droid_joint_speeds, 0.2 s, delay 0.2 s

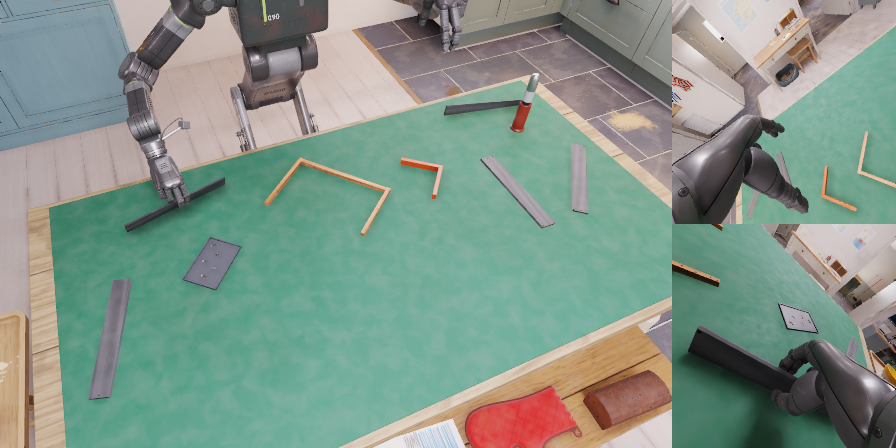R joints -14 46 17 103 56 -58 -13, 387 -458 792, 4 1 -100, 99 15 4, 21, tips 15 29 124, 23 64 125, 6 64 125, -10 40 66, -21 39 59. L joints 93 23 -37 77 46 -113 30, 571 195 1251, 0 0 -100, -100 0 0, 96, tips 15 12 123, 23 -106 124, 6 -106 125, -10 -40 66, -21 -39 60. Torso joints 307. Base. Camera 1456 -438 1826, -59 26 -76, 40 92 1

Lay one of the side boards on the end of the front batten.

[0.00, 0.00, 0.00, 0.00, 0.00, 0.00, 0.00, 0.90, 0.004, 0.025, -0.011, 0.000, -0.003, -0.007, 0.000, -0.006, -0.007, 0.000, 0.000, -0.008, 0.000, 0.000, 0.000, 0.00, 0.00, 0.00, 0.00, 0.00, 0.00, 0.00, 0.00, 0.000, 0.000, 0.000, 0.000, 0.000, 0.000, 0.000, 0.000, 0.000, 0.000, 0.000, 0.000, 0.000, 0.000, 0.000, 0.000, 0.000, 0.000, 0.00]
